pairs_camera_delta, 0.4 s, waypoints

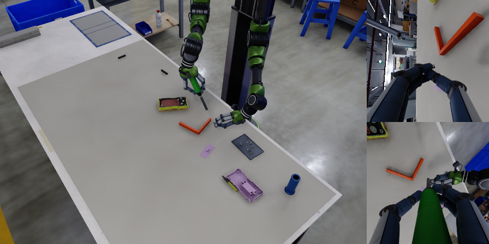R 72 -158 1508, 41 74 53, 91 -31 -26, 19, tips 0 -18 145, 12 17 146, -12 20 146. L 174 11 1571, -95 31 11, 28 59 76, 0, tips 0 2 143, 12 1 144, -12 0 144. Base. Camera 1995, 0 -69 -73

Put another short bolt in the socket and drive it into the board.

R: position x=+0 y=-1 z=+0 rotation rx=+0.2 ry=-0.3 rz=+0.1 grip=-14 thumb thumb_x=+0 thumb_y=+29 thumb_z=-16 index index_x=+0 index_y=-19 index_z=-9 middle middle_x=+0 middle_y=-27 middle_z=-12 | L: position x=-6 y=-12 z=+6 rotation rx=+22.8 ry=-22.3 rz=-4.2 thumb thumb_x=+0 thumb_y=-23 thumb_z=-15 index index_x=+0 index_y=+19 index_z=-11 middle middle_x=+0 middle_y=+18 middle_z=-11 | base forward=+0 left=+0 turn_left=+0.0
